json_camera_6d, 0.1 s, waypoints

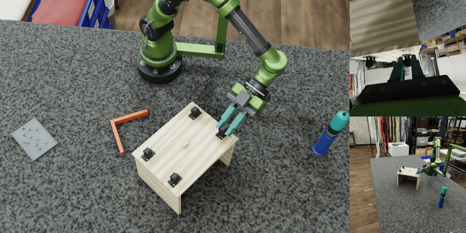R 141 33 1045, -58 79 19, 70 60 -38, 21. Camera 1108, -1 -53 -85
{"arm": {"position": [0.141, 0.033, 1.045], "rotation": [0.422, 0.086, 0.903, 0.700, 0.601, -0.385], "gripper": 0.021}}

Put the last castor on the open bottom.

{"arm": {"position": [0.139, 0.039, 1.050], "rotation": [0.411, 0.082, 0.908, 0.705, 0.603, -0.374], "gripper": 0.000}}
